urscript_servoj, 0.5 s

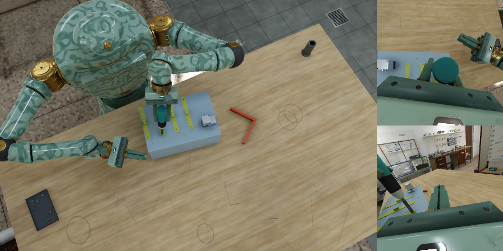R joints 116 50 -114 127 133 30 120, 551 -35 227, 58 82 -3, 82 -58 -1, 2. L joints 118 38 -64 130 124 -114 108, 465 85 295, 50 -29 -82, -39 -92 8, 33. Torso joints 181. Base. Camera 864 8 1384, -29 13 -95, 43 90 0
servoj([2.0246, 0.8778, -1.9974, 2.2232, 2.3285, 0.5291, 2.0891]) # right
rq_move(251) # right
servoj([2.0590, 0.6709, -1.1226, 2.2675, 2.1672, -1.9848, 1.8922]) # left
rq_move(178) # left
set_torso([0.181])
set_base([0.000, 0.000, 0.0000])

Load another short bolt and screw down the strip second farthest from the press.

servoj([2.0272, 0.8745, -1.9991, 2.2235, 2.3319, 0.5324, 2.0857]) # right
rq_move(255) # right
servoj([2.0099, 0.7419, -1.0682, 2.3422, 2.1156, -1.9309, 1.8865]) # left
rq_move(252) # left
set_base([0.000, 0.000, -0.0009])
